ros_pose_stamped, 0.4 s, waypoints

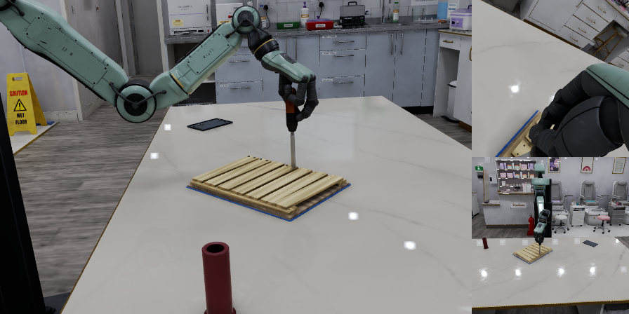R 747 170 163, 0 -4 -100, 96 -27 1, 0, tips 36 52 144, 30 66 148, 7 69 147, -14 49 70. Base. Camera 870 -1000 445, -23 92 -32, 97 22 -5
pose: {position: {x: 0.7475, y: 0.1704, z: 0.1635}, orientation: {x: 0.797, y: 0.603, z: -0.011, w: 0.014}}
gripper: {position: 0.0000}
thumb: {thumb_x: 0.0360, thumb_y: 0.0520, thumb_z: 0.1439}
index: {index_x: 0.0297, index_y: 0.0661, index_z: 0.1484}
middle: {middle_x: 0.0069, middle_y: 0.0692, middle_z: 0.1475}
ring: {ring_x: -0.0136, ring_y: 0.0493, ring_z: 0.0702}
base: {forward: 0.0000, left: 0.0000, turn_left: 0.000}

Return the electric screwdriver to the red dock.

pose: {position: {x: 0.7468, y: 0.1706, z: 0.1617}, orientation: {x: 0.798, y: 0.603, z: -0.013, w: 0.008}}
gripper: {position: 0.0472}
thumb: {thumb_x: 0.0126, thumb_y: 0.0179, thumb_z: 0.1478}
index: {index_x: 0.0307, index_y: 0.0851, index_z: 0.1494}
middle: {middle_x: 0.0083, middle_y: 0.0854, middle_z: 0.1501}
ring: {ring_x: -0.0136, ring_y: 0.0485, ring_z: 0.0823}
